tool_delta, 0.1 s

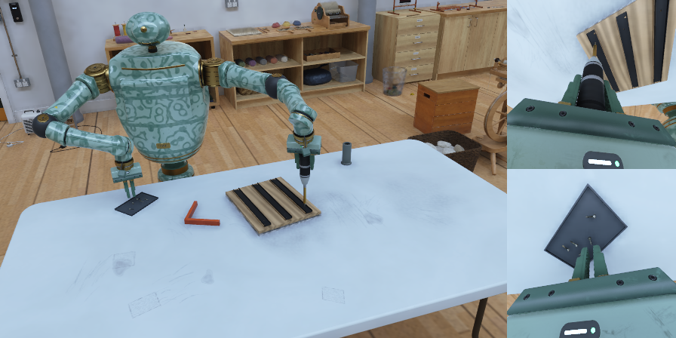R -534 849 1487, 0 100 0, -93 0 -37, 9. L 144 692 1357, 6 96 26, -97 0 25, 37. Base. Camera 893, -2 46 89, 100 5 0

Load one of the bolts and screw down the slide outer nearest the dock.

R500500500500500500501 L502500501500500500490 B500500500
